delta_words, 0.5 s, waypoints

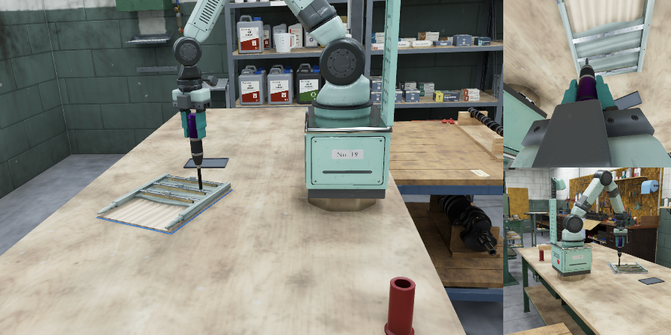R -173 323 1229, 1 100 0, -89 1 46, 34. Camera 1284, -2 33 94, 100 5 0

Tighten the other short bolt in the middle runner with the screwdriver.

R down 6 tipaway 0 close 34
